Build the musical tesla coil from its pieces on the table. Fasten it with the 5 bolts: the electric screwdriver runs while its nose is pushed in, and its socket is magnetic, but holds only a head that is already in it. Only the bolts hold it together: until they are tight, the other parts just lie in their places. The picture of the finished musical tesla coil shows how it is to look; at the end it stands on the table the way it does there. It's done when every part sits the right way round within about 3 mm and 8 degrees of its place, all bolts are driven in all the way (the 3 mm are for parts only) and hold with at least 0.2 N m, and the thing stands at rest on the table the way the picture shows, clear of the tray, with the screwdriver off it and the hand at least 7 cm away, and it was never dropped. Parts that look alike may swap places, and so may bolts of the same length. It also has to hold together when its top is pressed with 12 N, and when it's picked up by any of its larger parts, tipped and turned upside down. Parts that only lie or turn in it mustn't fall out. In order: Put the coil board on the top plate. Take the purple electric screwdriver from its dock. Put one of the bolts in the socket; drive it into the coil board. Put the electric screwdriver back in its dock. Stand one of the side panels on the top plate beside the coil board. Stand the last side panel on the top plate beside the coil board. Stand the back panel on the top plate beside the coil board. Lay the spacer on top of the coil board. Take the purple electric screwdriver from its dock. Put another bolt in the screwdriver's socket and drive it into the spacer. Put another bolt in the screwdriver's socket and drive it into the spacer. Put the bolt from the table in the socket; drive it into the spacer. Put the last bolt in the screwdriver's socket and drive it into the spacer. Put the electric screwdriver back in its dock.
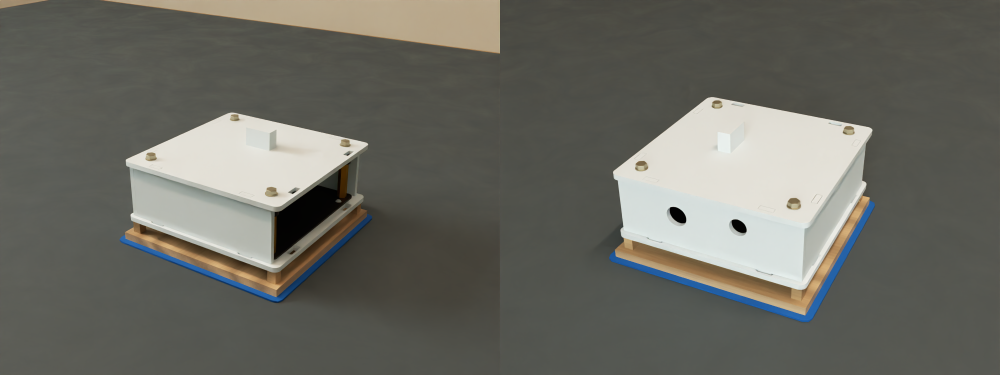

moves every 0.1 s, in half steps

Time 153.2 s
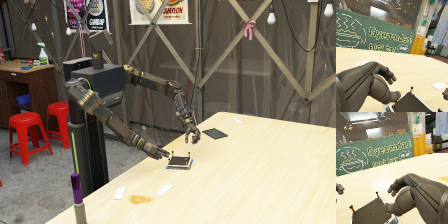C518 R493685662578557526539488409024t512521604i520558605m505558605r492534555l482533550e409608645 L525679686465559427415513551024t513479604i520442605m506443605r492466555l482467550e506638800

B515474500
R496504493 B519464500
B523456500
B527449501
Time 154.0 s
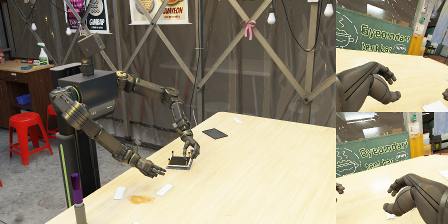C518 R487685615578557527540489409024t512521604i520558605m505558605r492534555l482533550e404608602 L519680638465559427415513551024t513479604i520442605m506443605r492466555l482467550e501637756

B528447500
B525453500
B521460501
B517469500
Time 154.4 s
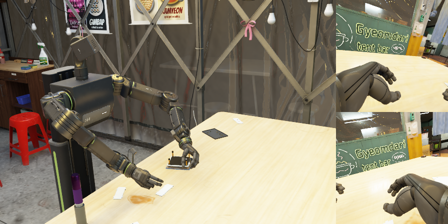C518 R485685593578557527540489409024t512521604i520558605m505558605r492534555l482533550e401608578 L517680616466560427415513551024t513479604i520442605m506443605r492466555l482467550e498638734

B511479500
B506490500
hold
R500496506
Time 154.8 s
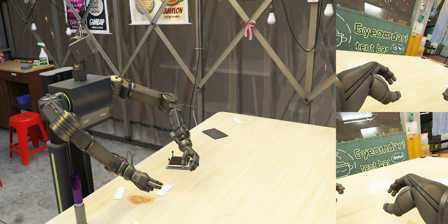C518 R484685589578557527540489409024t512521604i520558605m505558605r492534555l482533550e401608572 L516680612465559427415513551024t513479604i520442605m506443605r492466555l482467550e497638727

hold
hold
hold
hold
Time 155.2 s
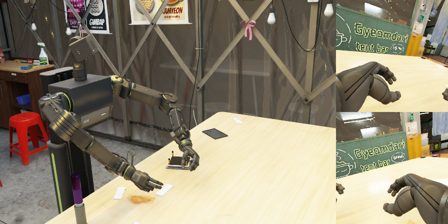C518 R485685589578557527540489409024t512521604i520558605m505558605r492534555l482533550e401608572 L516680612465559427415513551024t513479604i520442605m506443605r492466555l482467550e497637727

hold
hold
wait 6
Rt500497501i500504502m500501501r500500501
Rt500488502i500514503m500509502r500498510l501498504
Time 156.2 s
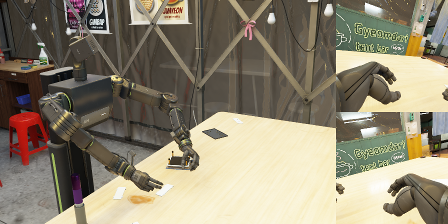C518 R485685589578557527540489409025t512521605i520559605m505558605r492534555l482533550e401608572 L517680612465559427415513551024t513479604i520442605m506443605r492466555l482467550e497638727

Rt500477501i499521501m499520502r499508532l501498520
Rt500473498i498526497m498527500r498532545l498518538
Rt500479497m498523498r498555536l493548535
Rr499549516l493552518
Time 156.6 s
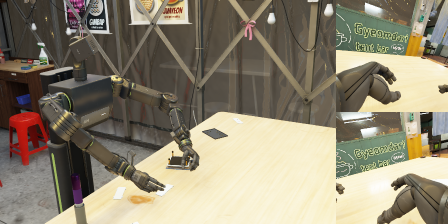C518 R485685589578557527540489409077t512495605i518586605m504584606r490560602l481548588e401608572 L517680612465559427415513551024t513479604i520442605m506443605r492466555l482467550e497638727

Rr500525501l496538499
Rr500511498l500513495
Rm500501500l500507496
hold
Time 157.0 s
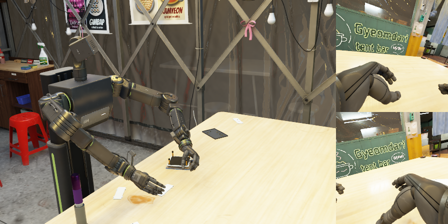C518 R485685589578557527540489409080t512490603i518589604m503589605r490589602l477584587e401608572 L517680612465559427415513551024t513479604i520442605m506443605r492466555l482467550e497638727

hold
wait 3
Rt500502501i500494501m500497500r500497500l500499501
R497500508504502502500t500504501i500492501m500495500r500495500l500497502
R497504517511504503500m500495500
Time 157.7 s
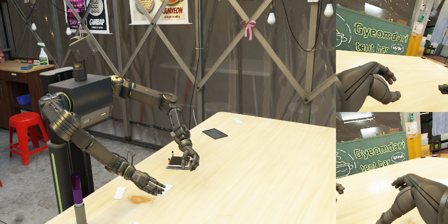C518 R484685589578557527539489409080t512491604i518583605m504587605r490587602l476587586e401608572 L517680612465559427415513551024t513479604i520442605m506443605r492466555l482467550e497638727

R496508531521508505500t500505501m500495500r500496500
R496512545531512507500m500495500r500496500
R495514556539514507500r500496500l500499501
R494516563544516509500
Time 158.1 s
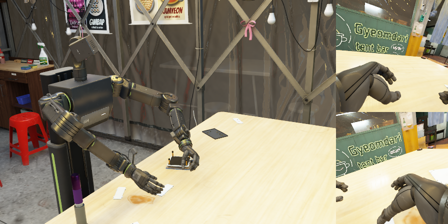C518 R484687595578555531534504406072t512496605i518581605m504581605r490582602l476585588e402610573 L517680612465559427415513551024t513479604i520442605m506443605r492466555l482467550e497638727

R494516563544516509500l501498501
R494516563545516510500t500502499l501497501
R492516562545516510500t500501500i500498500m500499500
R489514562545518510500t500504501i499497501m500498500
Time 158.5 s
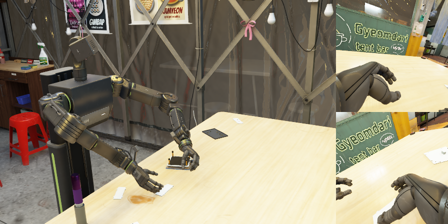C518 R484690605578550536525528407070t512498605i518580605m504581605r490581602l477580590e404612574 L517680612465559427415513551024t513479604i520442605m506443605r492466555l482467550e497638727

R488512560545518510500t500500499i499500500m499500500
R487510556545518510500t500500499m500501500l499503499
R487508553546518511500
R486510549546518511500t500499500
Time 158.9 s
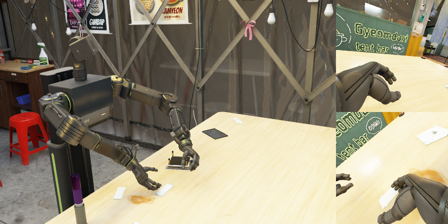C518 R482691615580545540514552415069t512499604i517580605m503581605r490581602l477580590e405615575 L517680612465559427415513551024t513479604i520442605m506443605r492466555l482467550e497638727

R484510550546518511500
R484508548546518511500
R483504543545518510500
R482502539545518510500
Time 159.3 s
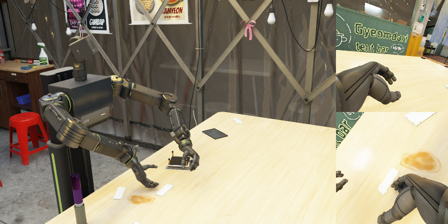C518 R480692621581540543503570428070t512498605i517580605m504581605r490581602l478581589e405618575 L517680612465559427415513551024t513479604i520442605m506443605r492466555l482467550e497637727

R483500538545518510500
R483502535546520511500l497501500
R485500533545520513500l496501500
R483500529543520511500
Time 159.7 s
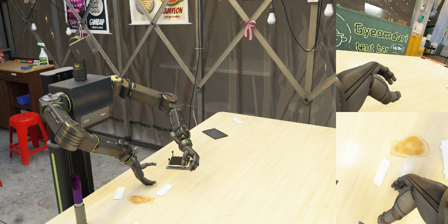C518 R478692628584534543491586451070t512498605i517580605m504581605r490581602l478581590e403620574 L517680612465559427415513551024t513479604i520442605m506443605r492466555l482467550e497638727

R484498526545520510500l497502499
R482496522545520510500
R482494516544522509500l500501500
R483492514542522510500l501501500
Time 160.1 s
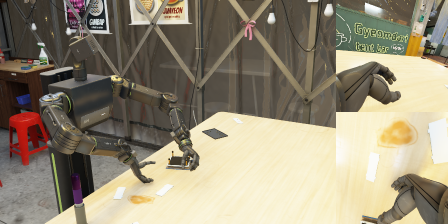C518 R476692631587528540481595474069t512498605i517580605m504581605r490581602l476580590e399623572 L517680612465559427415513551024t513479604i520442605m506443605r492466555l482467550e497637727

R483492511542522510500
R483492508544522509500
R480492502544522509500
R479492498544524509500
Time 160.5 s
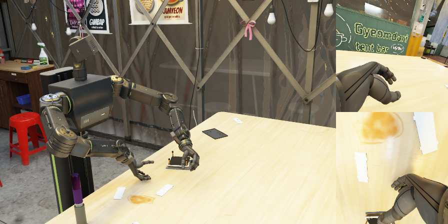C518 R473691633590524535475597500070t512498605i517580605m504581605r490581602l477580590e394625571 L517680612465559427415513551024t513479604i520442605m506443605r492466555l482467550e497637727

R478492491544524509500
R476494486544524509500
R476494484542526507500
R475494482542526507500
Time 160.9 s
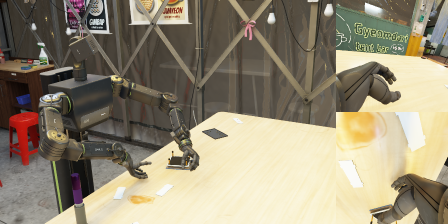C518 R470690631594520528472592527070t512498605i517580605m504581605r490581602l477580590e386627568 L517680612465559427415513551024t513479604i520442605m506443605r492466555l482467550e497637727

R474494478541526508500
R471494475539526507500
R468494469539528507500
R463496463541530506500
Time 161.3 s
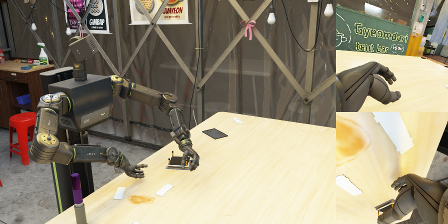C518 R466689627596519520474584548070t512498605i517580605m504581605r490581602l477580590e377629567 L517680612465559427415513551024t513479604i520442605m506443605r492466555l482467550e497637727

R463496458539530504500
R460496455538530506500
R458496452537532504500
R454496448537532504500
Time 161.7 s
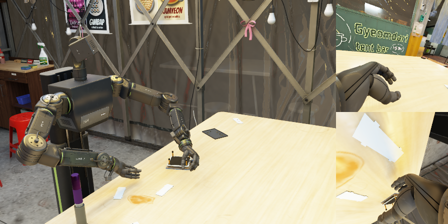C518 R460688619598519506482569571070t512498605i517580605m504581605r490581602l477580590e366629566 L516680612465559427415513551024t513479604i520442605m506443605r492466555l482467550e497637727

R450498443537534504500
R446496436535534503500
R439496431534536504500
R435494427532536502500
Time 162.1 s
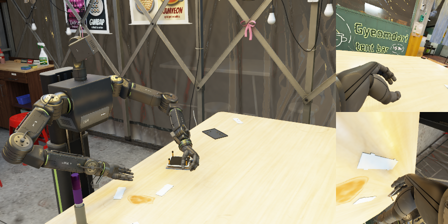C518 R451688608597521491496553585070t512498605i517580605m504581605r490581602l477580590e352627566 L516680612465559427415513551024t513479604i520442605m506443605r492466555l482467550e497637727

R428494423532538502500
R423492418531540501500
R416488417531540501500
R411484416528540501500
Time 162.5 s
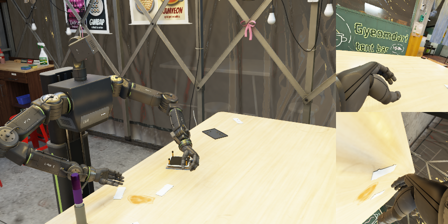C518 R439687595593526475514537592070t512498605i517580605m504581605r490581602l477580590e339620569 L516680612465559427415513551024t513479604i520442605m506443605r492466555l482467550e497637727

R407480415527540499500
R407478415524540499500
R405474416521538499500
R404470418518536499500
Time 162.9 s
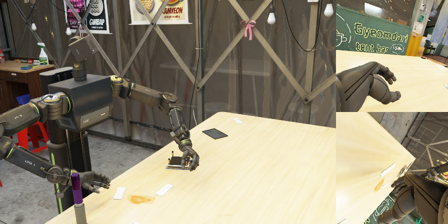C518 R424684581586530460534524591070t512498605i517580605m504581605r490581602l477580590e323615576 L516680612465559427415513551024t513479604i520442605m506443605r492466555l482467550e497637727

R402466416516536499500
R401464417514536498500
R405462419511534498500
R412462426510532496500
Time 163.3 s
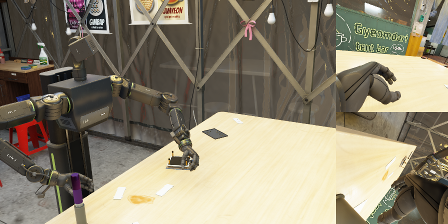C518 R408679567578534447551516584070t512498605i517580605m504581605r490581602l477580590e311608586 L516680612465559427415513551024t513479604i520442605m506443605r492466555l482467550e497637727

R430468440509526497500
R449474457506518497500
R470484476
R485490490500506500500
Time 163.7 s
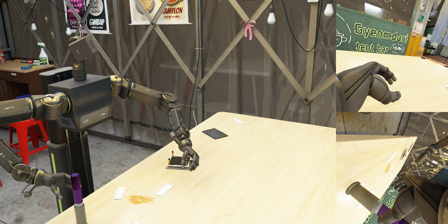C518 R399675559572535440561512579070t512498605i517580605m504581605r490581602l477580590e306603591 L516680612465559427415513551024t513479604i520442605m506443605r492466555l482467550e497637727

hold
hold
hold
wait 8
R504498499
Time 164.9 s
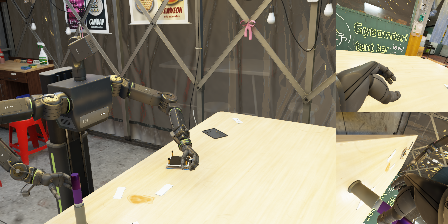C518 R398674559571535439562512578070t512498605i517580605m504581605r490581602l477580590e306603592 L516680612465559427415513551024t513479604i520442605m506443605r492466555l482467550e497637727

R512498492
R526498481
R541498467i501499500m500499500l500499500
R551498461r500496500l500498501
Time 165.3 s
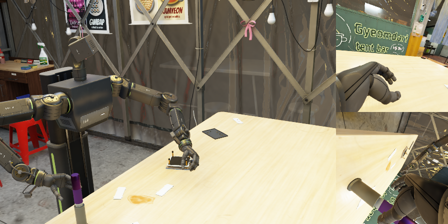C518 R401674556571535439562512578069t512498605i517580605m504581605r490581602l477580590e308604589 L516680612465559427415513551024t513479604i520442605m506443605r492466555l482467550e497637727

R555500459t500513501i500493501m500496500
R554500461t501530499i499485501m500492500
R548500463t503544492i499477499m500487499
R544498467t503535490i500480498m500488499
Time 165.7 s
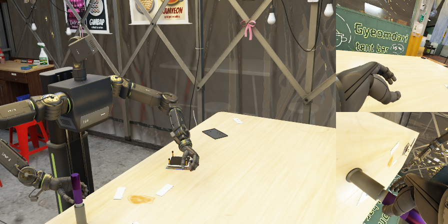C518 R410675549571535439562512578035t513521605i517566606m504573605r490577602l477578591e314607583 L516680612465559427415513551024t513479604i520442605m506443605r492466555l482467550e497637727

R542496472t500479499i501511499m500504500
R541498473t500470500i501514499
R536498477t500465500i500515499
R519498485t500487499i500506499
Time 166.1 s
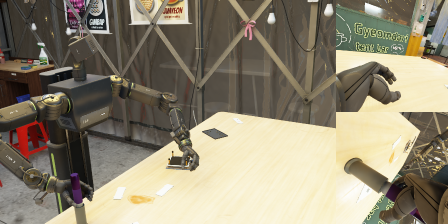C518 R416675544571535439561512578063t513500604i518577605m504576605r490577602l477578591e319610579 L517680612465559427415513551024t513479604i520442605m506443605r492466555l482467550e497637727

Rt500501500i499500500
R500496500i500498500
Rt500504501
Ri500499500
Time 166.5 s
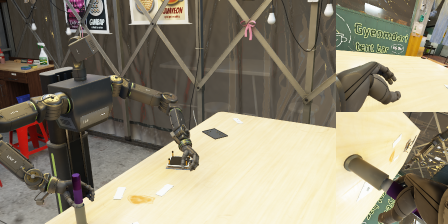C518 R417674543571535439562512578063t513501604i518577605m504577605r490577602l477578591e319610579 L516680612466559427415513551024t513479604i520442605m506443605r492466555l482467550e497637727

hold
Ri500498500m500499500l500499500
Rt500505500i500494500m500495500r500496500l500495501
Rt500504500i500494500l500496501
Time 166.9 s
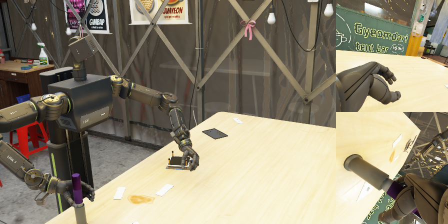C518 R417674543571535439562512578060t513502605i518575605m504575605r490577602l477576591e319610579 L516680612465559427415513551024t513479604i520442605m506443605r492466555l482467550e497637727

Rt500504500i500494500m500495500r500496500l500493501
Rt500504500i500494500m500495500r500495500l500494500
Rt500504500i500494500m500495500r500495500
Rt500504500i500495500m500495500r500495500l500496500
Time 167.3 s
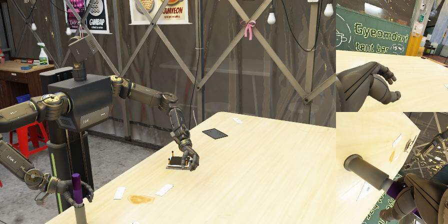C518 R417674543571535439562512578048t513507605i518567605m504569605r490570602l477568592e319610579 L516680612465559427415513551024t513479604i520442605m506443605r492466555l482467550e497637727

Rt500504500i500495500m500495500r500495500l500495500
Rt499504500i500495500m500495500r500495500l500495500
Rt499504500i500496500m500495500r500495500l500496500
Rt500504500i500496500m500496500r500495500l499495500
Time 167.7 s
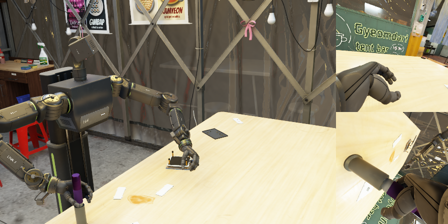C518 R417674543571535439562512578037t512512605i517561605m504563605r490565602l477563592e319610579 L516680612465559427415513551024t513479604i520442605m506443605r492466555l482467550e497637727

Rt500505500i500496500m500496500r500495500l499495500
Rt500505500i500496500m500496500r500495500l500495500
Rt500505500i500496500m500496500r500495500l500495500
Rt500505500i500496500m500496500r500495500l500495500
